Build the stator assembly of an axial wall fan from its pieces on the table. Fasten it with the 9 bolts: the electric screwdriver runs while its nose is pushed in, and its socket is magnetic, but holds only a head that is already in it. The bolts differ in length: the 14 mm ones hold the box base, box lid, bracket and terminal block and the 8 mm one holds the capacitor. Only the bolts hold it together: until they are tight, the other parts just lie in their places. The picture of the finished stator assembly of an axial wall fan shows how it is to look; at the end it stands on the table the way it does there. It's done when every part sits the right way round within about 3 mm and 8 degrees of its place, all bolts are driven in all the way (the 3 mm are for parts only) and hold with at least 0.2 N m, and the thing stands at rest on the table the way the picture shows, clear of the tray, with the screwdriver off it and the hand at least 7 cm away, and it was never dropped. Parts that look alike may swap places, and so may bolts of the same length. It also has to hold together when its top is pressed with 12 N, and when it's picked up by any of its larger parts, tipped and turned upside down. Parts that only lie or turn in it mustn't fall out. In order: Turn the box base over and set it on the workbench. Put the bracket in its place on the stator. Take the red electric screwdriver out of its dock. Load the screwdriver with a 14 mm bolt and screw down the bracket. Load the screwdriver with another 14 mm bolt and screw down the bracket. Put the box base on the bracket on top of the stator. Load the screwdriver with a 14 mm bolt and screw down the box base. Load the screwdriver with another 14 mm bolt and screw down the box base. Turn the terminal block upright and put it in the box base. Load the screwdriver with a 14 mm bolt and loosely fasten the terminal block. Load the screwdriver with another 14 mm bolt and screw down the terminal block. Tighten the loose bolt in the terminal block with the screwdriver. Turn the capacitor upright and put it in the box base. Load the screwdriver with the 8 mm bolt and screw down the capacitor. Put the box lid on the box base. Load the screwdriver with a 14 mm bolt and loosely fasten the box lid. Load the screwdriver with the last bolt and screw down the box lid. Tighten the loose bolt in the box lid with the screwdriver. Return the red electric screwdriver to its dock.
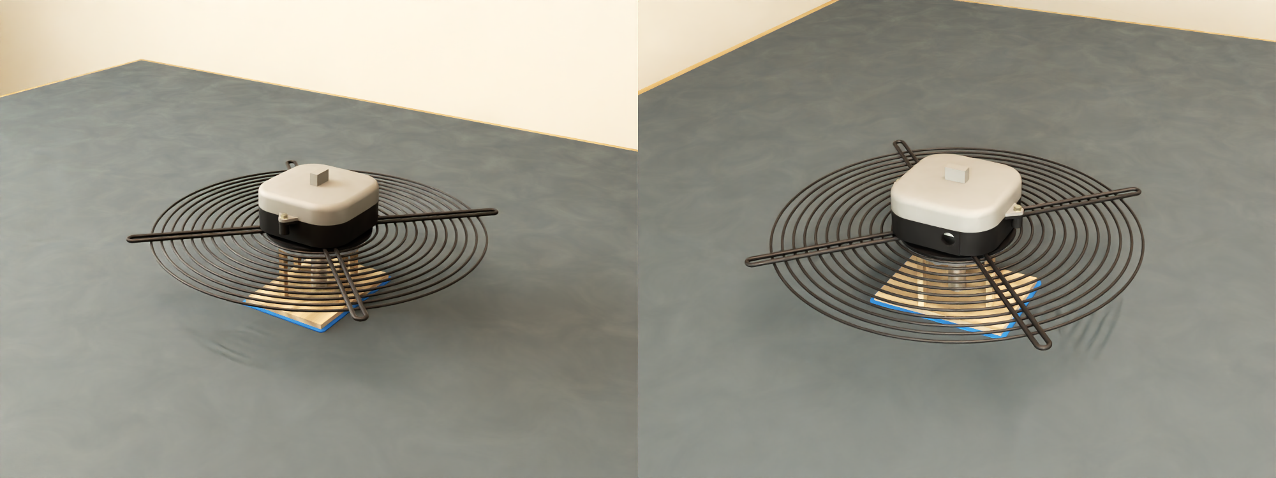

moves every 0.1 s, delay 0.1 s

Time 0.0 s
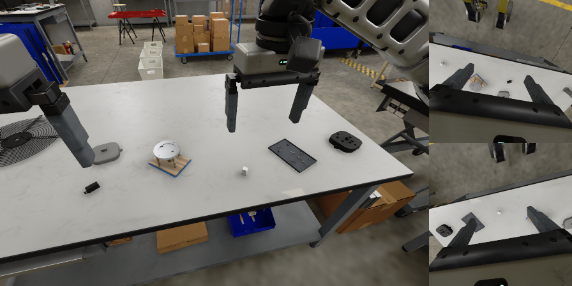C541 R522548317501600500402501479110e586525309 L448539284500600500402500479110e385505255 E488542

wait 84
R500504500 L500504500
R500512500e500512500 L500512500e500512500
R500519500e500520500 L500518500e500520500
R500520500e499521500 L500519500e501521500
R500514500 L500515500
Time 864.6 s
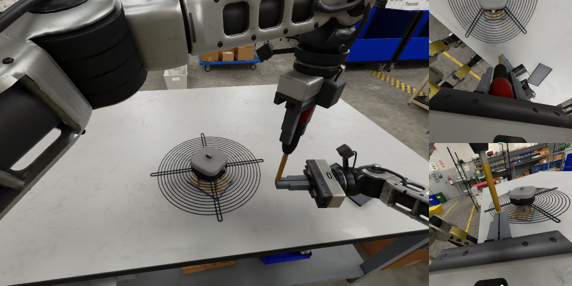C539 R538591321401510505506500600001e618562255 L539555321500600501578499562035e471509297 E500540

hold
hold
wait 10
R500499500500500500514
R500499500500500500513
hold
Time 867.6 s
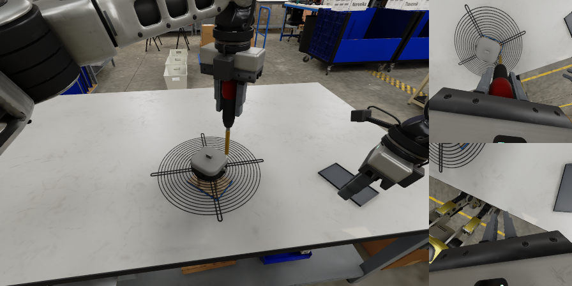C539 R571582307478598502576516562014e628536249 L507552341501600500585500447035e449511302 E500540

R513493495497511483500 L470500517500529501500
R506497498498505491500 L467503520500519500500
R502499499499502497500 L464506523500510500500
L469506520500504500500
R500500499500500500500 L479504513
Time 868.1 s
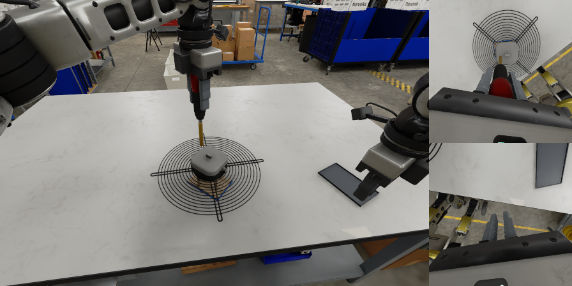C539 R576579305501600500587500549014e626536255 L490553352500600500560500420035e440513303 E500540

L490501507
L497499502
hold
hold
L500499500
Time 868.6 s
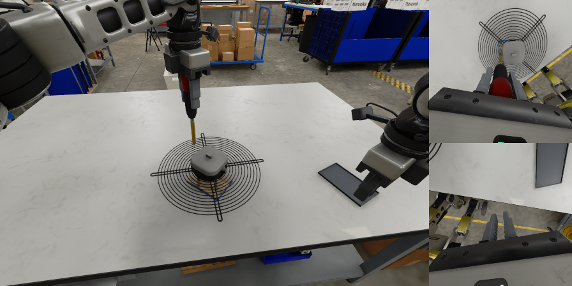C539 R576579305501600500587499550014e626536254 L486554355500600500559500420035e438514303 E500540

hold
hold
hold
hold
hold
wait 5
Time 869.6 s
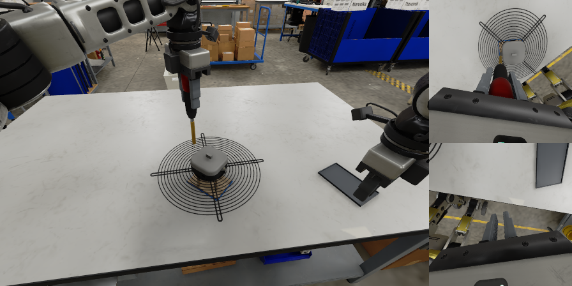C539 R576579305501600500587500550014e626536254 L486554355500600500560500420035e438514303 E500540

hold
hold
hold
hold
hold
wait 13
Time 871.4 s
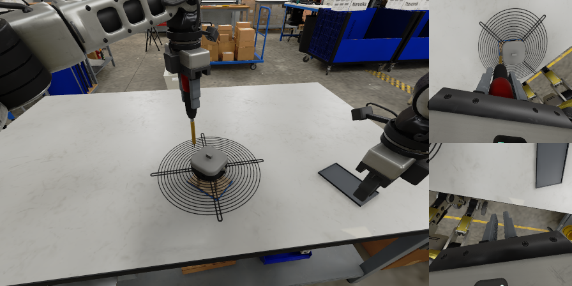C539 R576579305501600500587500550014e626536254 L486554355500600500560500420035e438514303 E500540

hold
hold
hold
hold
hold
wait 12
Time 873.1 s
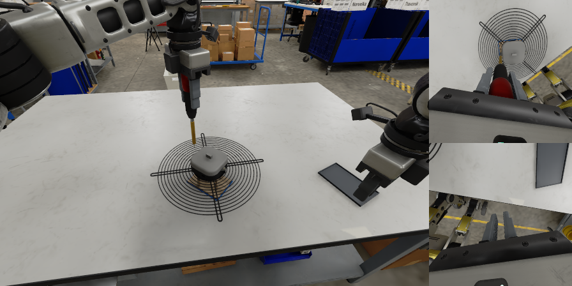C539 R576579305501600500587500550014e626536254 L486554355500600500560500420035e438514303 E500540

hold
hold
hold
hold
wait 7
L500501500
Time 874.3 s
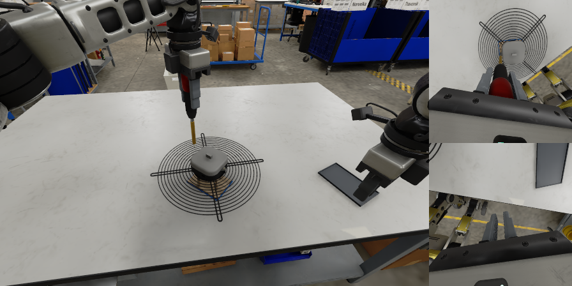C539 R576579305501600500587500550014e626536254 L486554355500600500560500420035e438514303 E500540

L500506499
L501510499
L501512499
L502510499
L501505499
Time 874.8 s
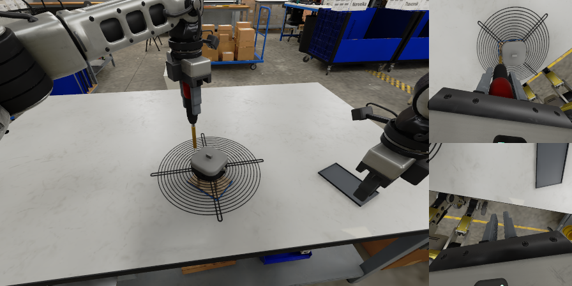C539 R576579305501600500587500550014e626536254 L486559354500600500559500420035e437516303 E500540

R500500500
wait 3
L500499500
L499501501
L499503501
L499504501
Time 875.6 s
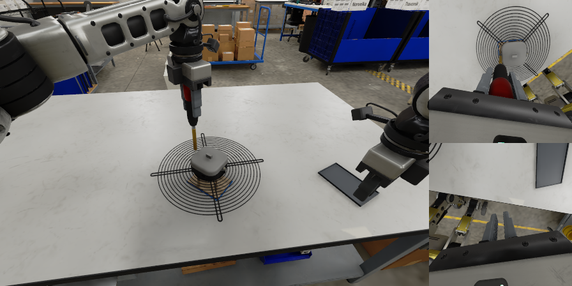C539 R576579305501600500587500550014e626536254 L486560354500600500560500420035e437517303 E500540

hold
L500501500
L500501500
hold
hold
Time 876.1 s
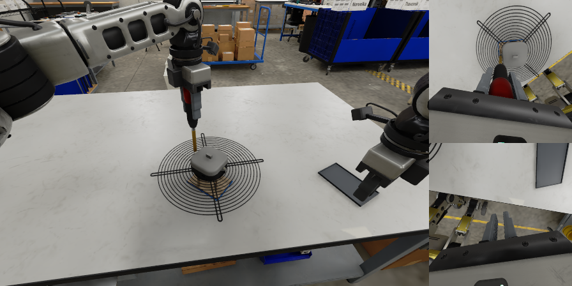C539 R576579305501600500587500550014e626536255 L486562355500600500560500420035e436518303 E500540

hold
hold
hold
hold
hold
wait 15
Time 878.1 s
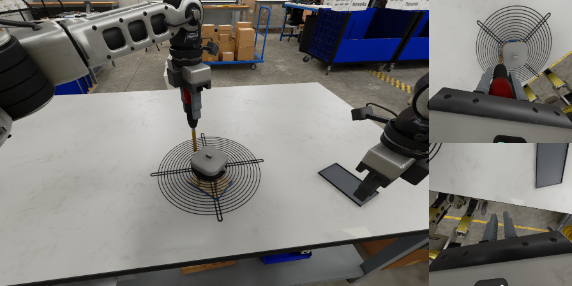C539 R576579305501600500587500550014e626536254 L486562355500600500560500420035e436518303 E500540

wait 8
L499499499
hold
hold
L499499500
L499499499
hold
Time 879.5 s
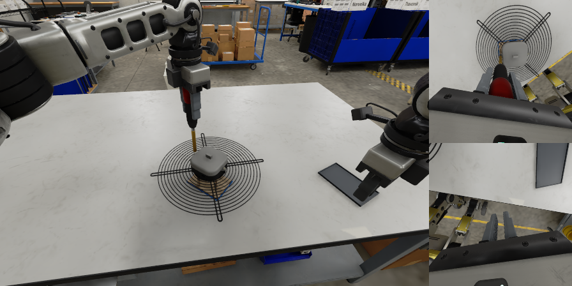C539 R576579305501600500587500550014e626536254 L486562354501600500560500420035e436518303 E500540

L500500499
L501502500
L501502500
L501501500
hold
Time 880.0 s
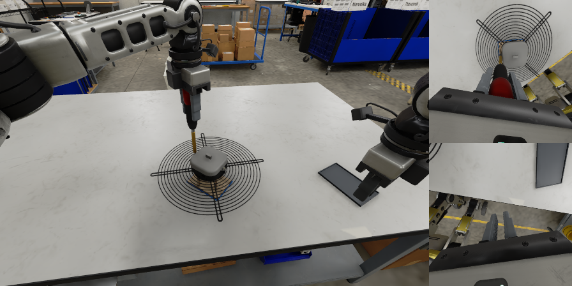C539 R576579305501600500587500550014e626536254 L486563354500600500560500420035e435518303 E500540

hold
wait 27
L500498500
hold
L500500500
L500501500
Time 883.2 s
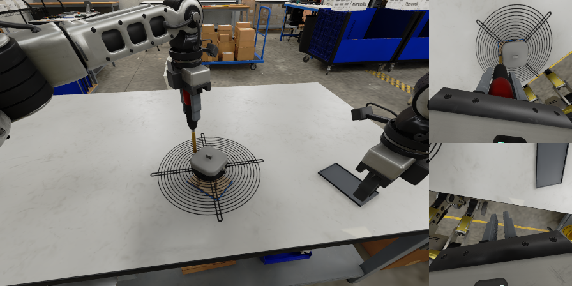C539 R576579305501600500587500550014e626536255 L486563354500600500560500420035e436518303 E500540

L500501500
hold
L500500499
hold
L500499500
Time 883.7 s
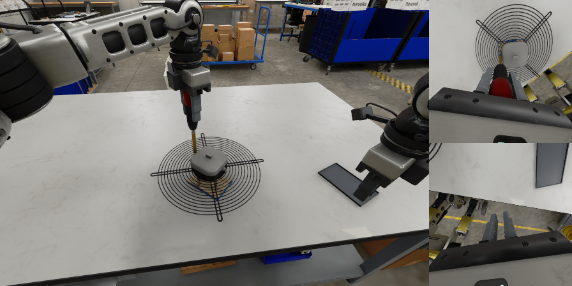C539 R576579305501600500587500550014e626536254 L486563354500600500560500420035e435519303 E500540

hold
hold
hold
L500498500
L500497499
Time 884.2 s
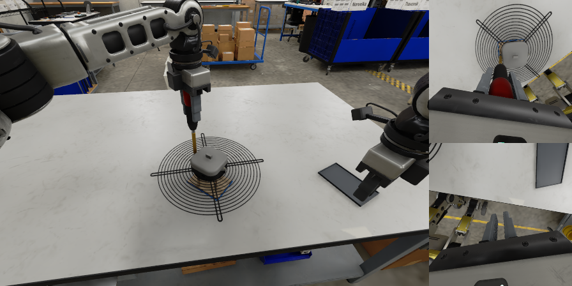C539 R576579305501600500587500550014e626536254 L486563354500600500560500420035e435519303 E500540

L500497499
L499498500
hold
L500500500
L501501500
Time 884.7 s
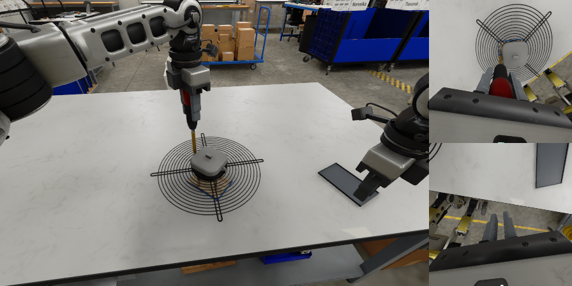C539 R576579305501600500587500550014e626536254 L486563354500600500560500420035e435518303 E500540

L500502500
L500501501
hold
hold
hold
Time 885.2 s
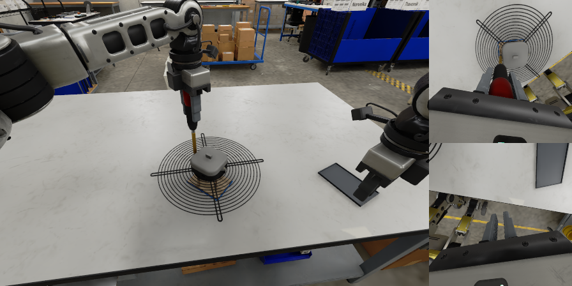C539 R576579305501600500587500550014e626536255 L486564354500600500560500420035e436519303 E500540

hold
hold
hold
hold
hold
